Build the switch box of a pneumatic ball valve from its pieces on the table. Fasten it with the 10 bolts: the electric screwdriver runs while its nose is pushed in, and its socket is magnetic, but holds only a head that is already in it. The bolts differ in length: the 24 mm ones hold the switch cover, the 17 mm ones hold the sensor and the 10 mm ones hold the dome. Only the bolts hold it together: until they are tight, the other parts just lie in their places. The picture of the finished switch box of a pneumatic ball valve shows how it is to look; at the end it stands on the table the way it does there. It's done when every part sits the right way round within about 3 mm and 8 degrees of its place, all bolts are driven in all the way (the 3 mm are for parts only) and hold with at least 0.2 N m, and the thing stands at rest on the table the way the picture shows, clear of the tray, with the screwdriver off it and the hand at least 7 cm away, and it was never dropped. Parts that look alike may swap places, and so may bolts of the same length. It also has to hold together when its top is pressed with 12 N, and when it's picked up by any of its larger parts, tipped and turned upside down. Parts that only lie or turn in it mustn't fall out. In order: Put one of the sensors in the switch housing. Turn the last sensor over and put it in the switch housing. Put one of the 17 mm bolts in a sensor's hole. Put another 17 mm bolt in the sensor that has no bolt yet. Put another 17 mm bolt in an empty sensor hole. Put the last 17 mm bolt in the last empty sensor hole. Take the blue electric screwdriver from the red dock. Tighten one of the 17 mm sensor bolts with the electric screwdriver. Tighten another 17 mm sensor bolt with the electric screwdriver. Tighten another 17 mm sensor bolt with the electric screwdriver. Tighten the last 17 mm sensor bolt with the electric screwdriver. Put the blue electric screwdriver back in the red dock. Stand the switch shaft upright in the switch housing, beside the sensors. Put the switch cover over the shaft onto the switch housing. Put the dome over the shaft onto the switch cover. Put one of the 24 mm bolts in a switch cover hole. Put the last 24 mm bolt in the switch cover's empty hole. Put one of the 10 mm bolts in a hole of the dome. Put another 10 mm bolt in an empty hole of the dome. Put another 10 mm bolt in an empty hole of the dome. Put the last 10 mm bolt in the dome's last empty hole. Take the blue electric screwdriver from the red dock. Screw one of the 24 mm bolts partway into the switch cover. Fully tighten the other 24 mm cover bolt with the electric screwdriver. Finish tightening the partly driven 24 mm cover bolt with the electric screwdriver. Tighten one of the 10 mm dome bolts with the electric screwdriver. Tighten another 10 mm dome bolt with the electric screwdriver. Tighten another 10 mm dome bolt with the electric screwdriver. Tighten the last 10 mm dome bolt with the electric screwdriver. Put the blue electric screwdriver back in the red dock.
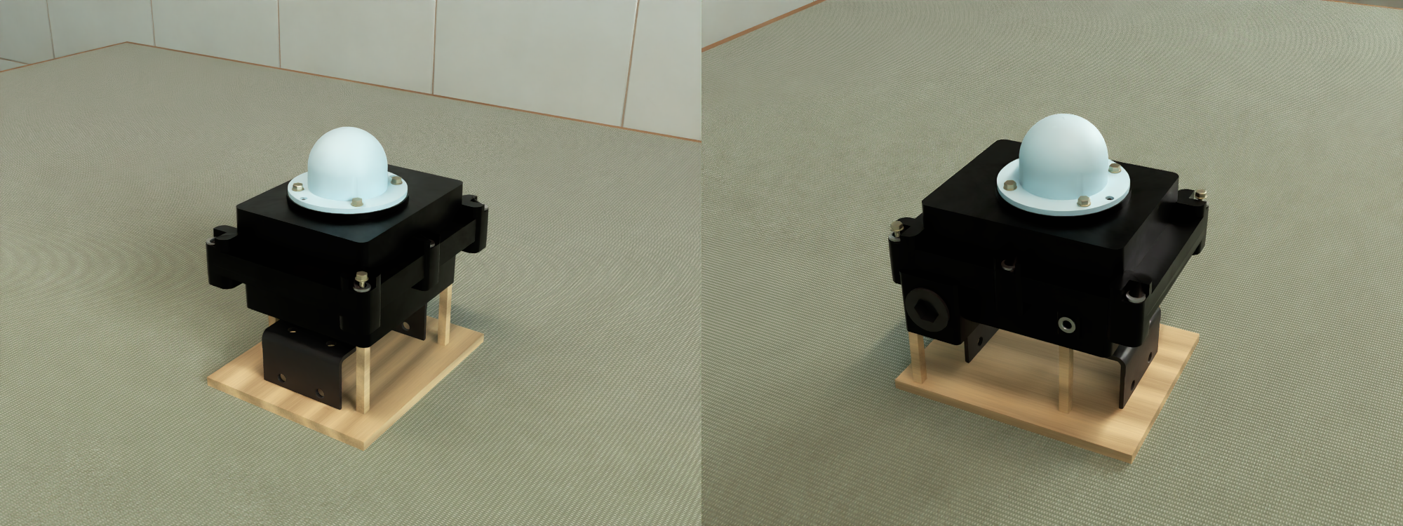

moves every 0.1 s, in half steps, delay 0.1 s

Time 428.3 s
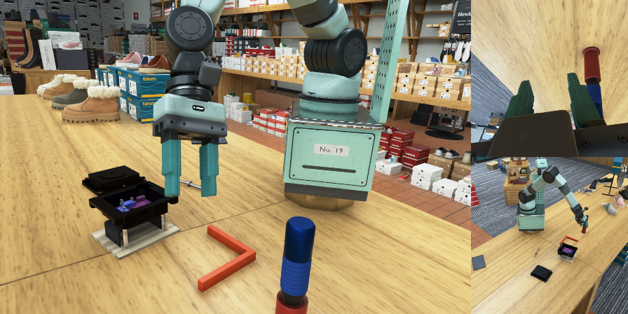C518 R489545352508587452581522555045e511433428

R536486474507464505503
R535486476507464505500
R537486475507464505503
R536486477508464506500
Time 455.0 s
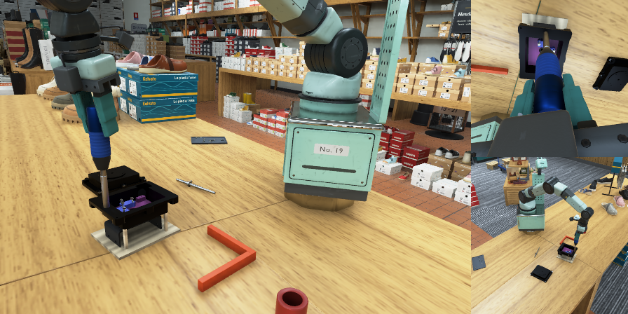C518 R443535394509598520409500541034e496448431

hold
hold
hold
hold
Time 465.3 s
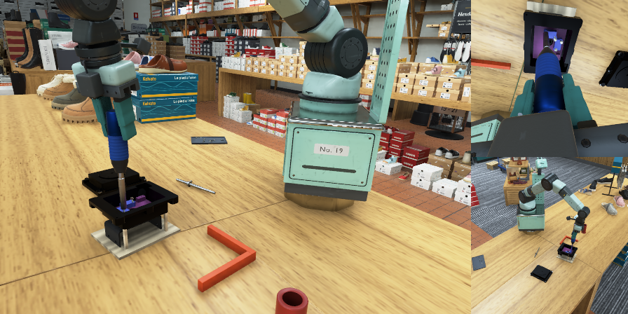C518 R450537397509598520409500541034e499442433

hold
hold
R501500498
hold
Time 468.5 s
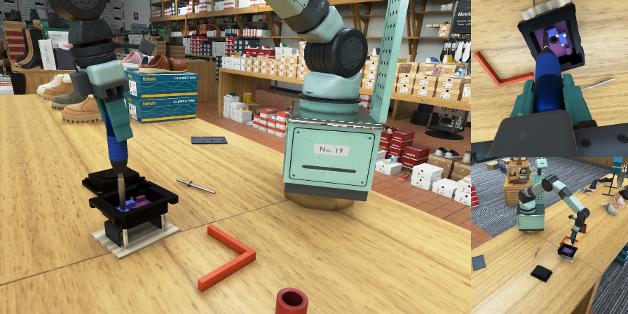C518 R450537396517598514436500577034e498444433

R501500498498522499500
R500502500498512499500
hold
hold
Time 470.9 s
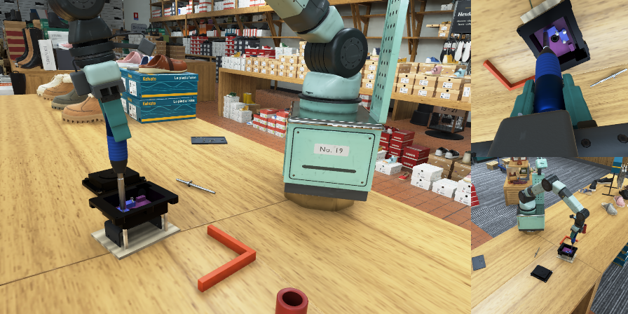C518 R450537396519598511450500586034e498444433

hold
hold
hold
hold
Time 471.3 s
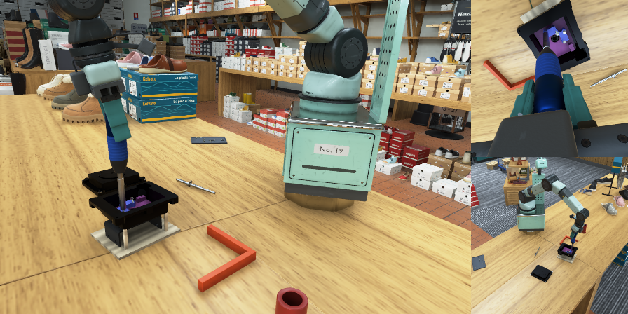C518 R450537396519598511450500586034e498444433

hold
hold
hold
hold
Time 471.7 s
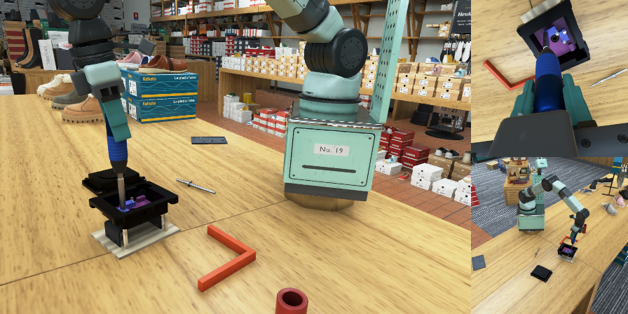C518 R450537396519598511450500586034e498444433

hold
hold
hold
hold
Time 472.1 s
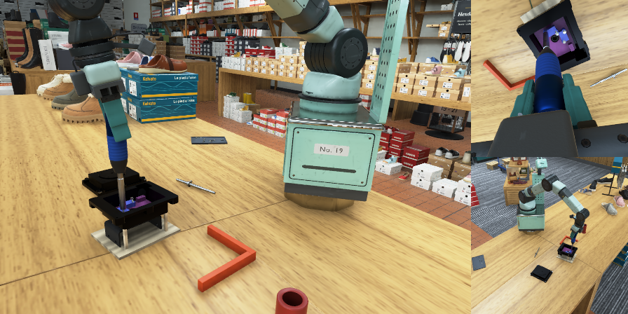C518 R450537396519598511450500586034e498444433

hold
hold
hold
hold
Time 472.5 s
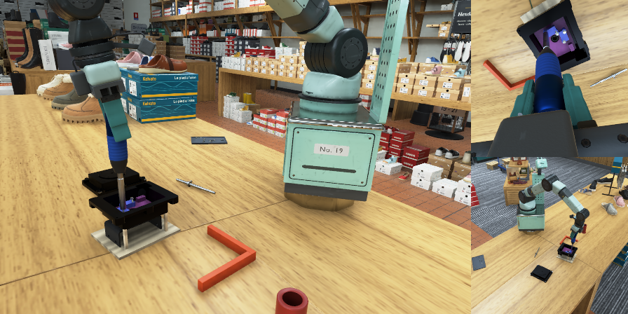C518 R450537396519598511450500586034e498444433

hold
hold
R501502498
hold
hold
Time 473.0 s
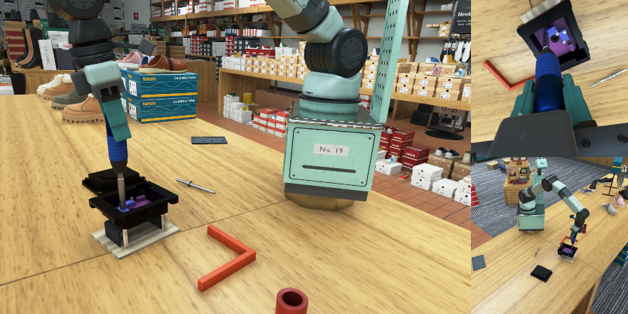C518 R450537396519598511450500586034e498444433

R500504500
R500506500
hold
R501506498
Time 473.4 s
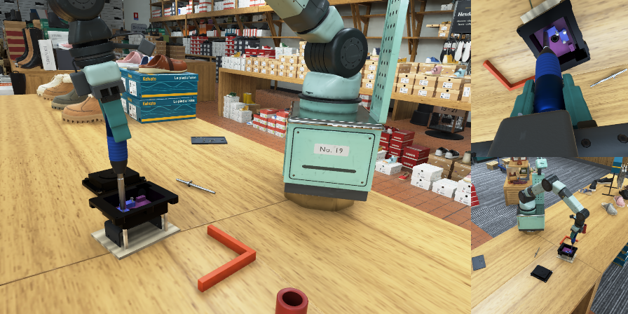C518 R450537396519598511450500586034e498444433

hold
hold
hold
hold
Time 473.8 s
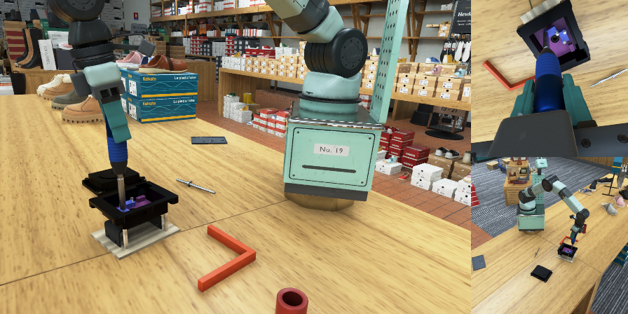C518 R450537396519598511450500586034e498444433

R500506500
hold
hold
hold
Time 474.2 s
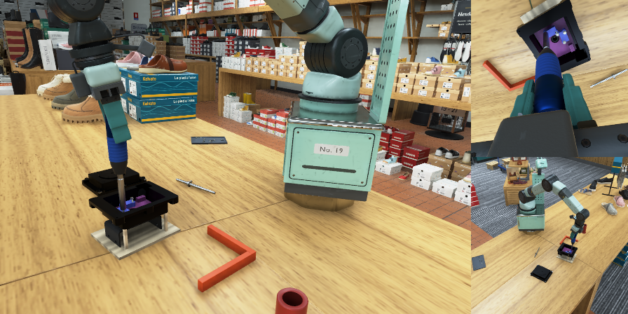C518 R450538396519598511450500586034e498444433

hold
hold
R502506501
hold
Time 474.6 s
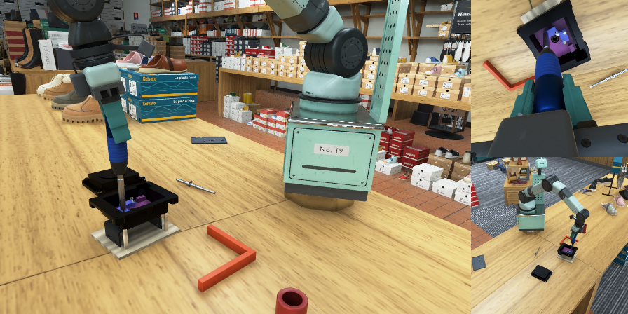C518 R450538396519598511450500586034e498444433

R501506498
R501506498500502500500
hold
R500506500
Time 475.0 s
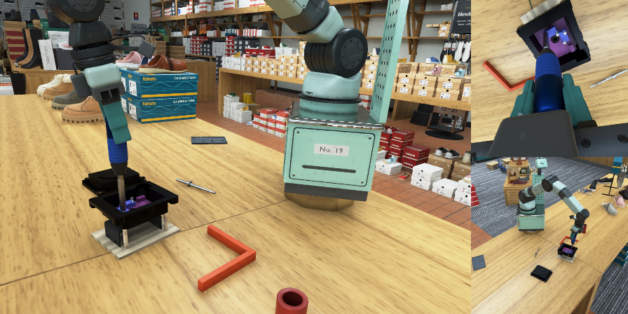C518 R450538396519598511450500587034e498444433

hold
hold
hold
R500506500
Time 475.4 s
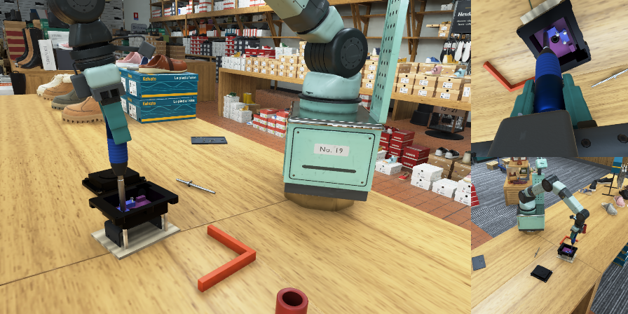C518 R450538396519598511450500587034e498444433

hold
R501506498
hold
R500506500
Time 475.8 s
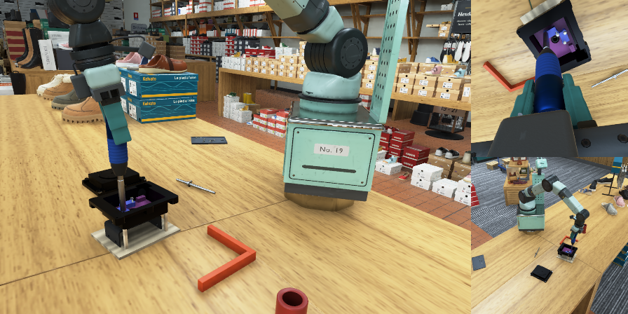C518 R450538396519598511450500587034e498444433

R500508500
hold
hold
hold
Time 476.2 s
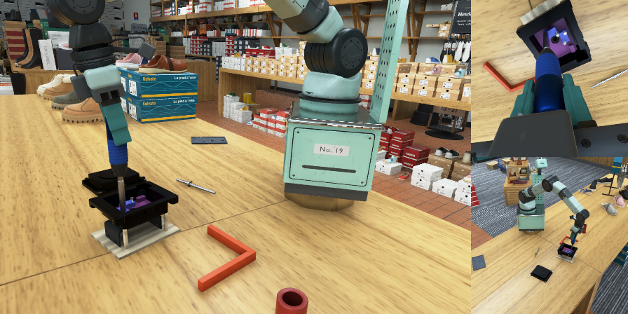C518 R450539396519598511450500587034e498444433

hold
hold
hold
R500506500
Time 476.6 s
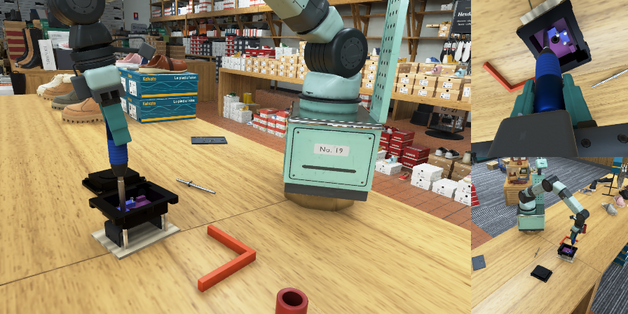C518 R450539396519598511450500587034e498444433

hold
R500508500
hold
hold
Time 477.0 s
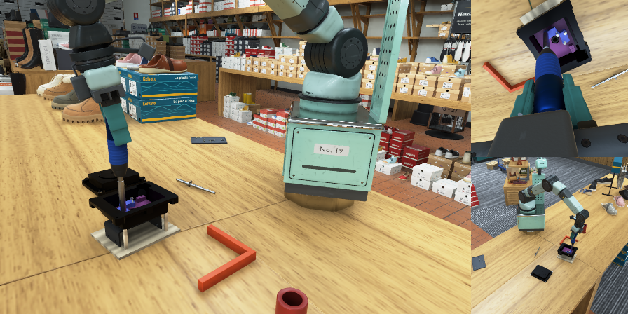C518 R450539396519598511450500587034e498444433

hold
hold
hold
hold
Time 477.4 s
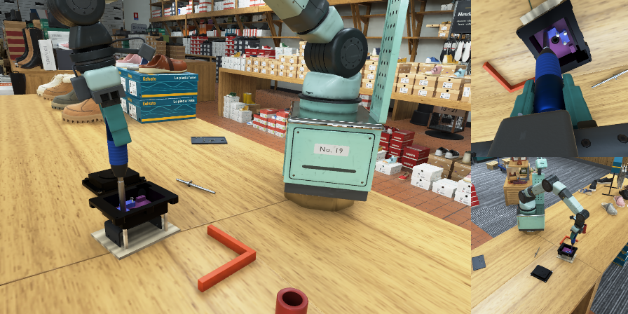C518 R450539396519598511450500587034e498444433

R500506500
hold
hold
hold
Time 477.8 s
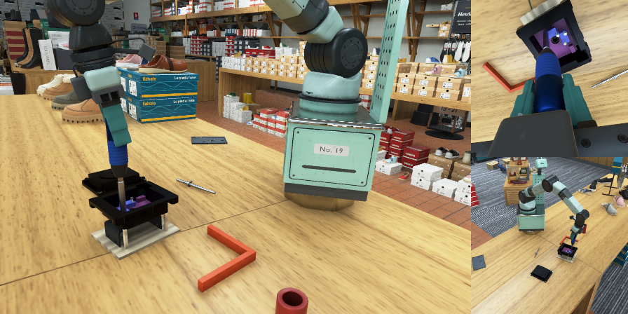C518 R450539396519598511450500587034e498445433

hold
hold
hold
R500502500
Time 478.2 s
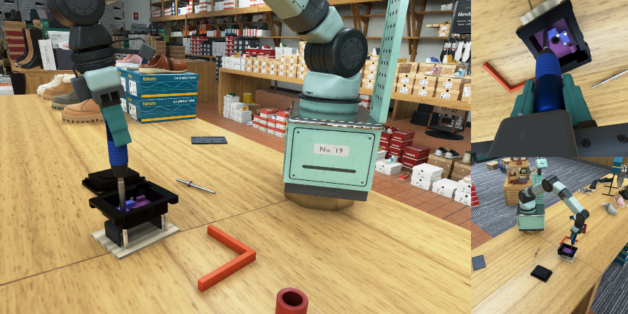C518 R450539396519598511450500587034e498445433

R500498500
R500498500
hold
hold
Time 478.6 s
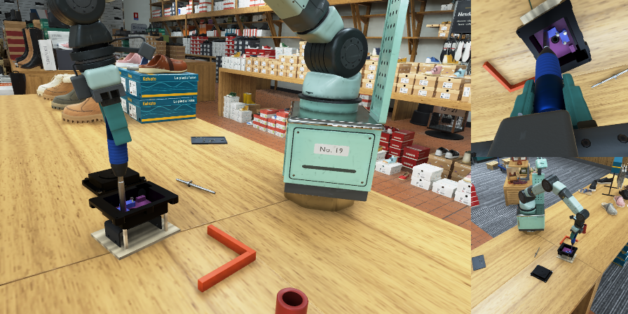C518 R450539396519598511450500587034e498444433

hold
hold
hold
hold
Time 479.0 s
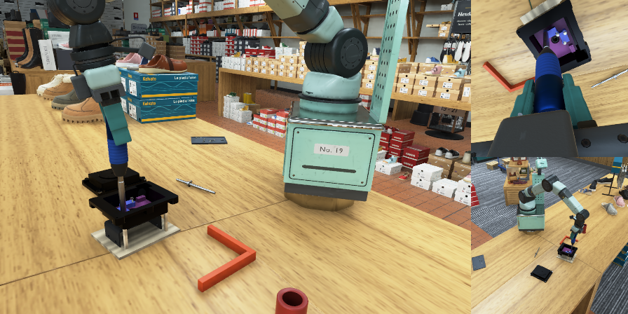C518 R450539396519598511450500587034e498444433

hold
hold
hold
hold
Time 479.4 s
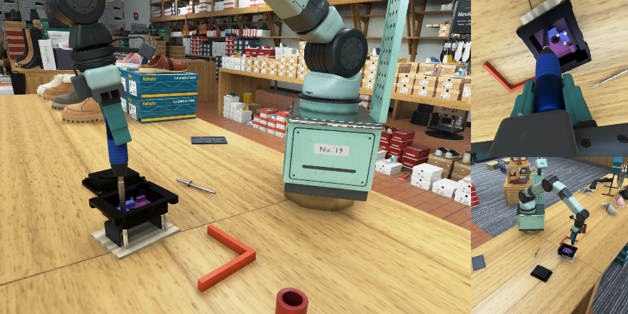C518 R450539396519598511450500587034e498444433

hold
hold
hold
hold
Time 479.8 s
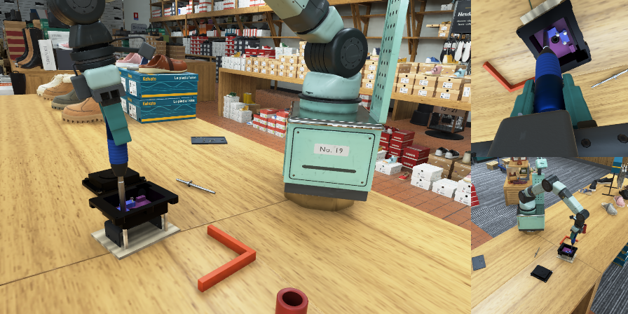C518 R450539396519598511450500587034e498444433

hold
hold
hold
hold
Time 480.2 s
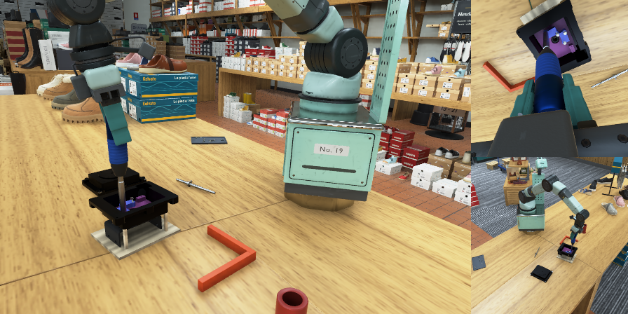C518 R450539396519598511450500587034e498444433

hold
hold
hold
hold
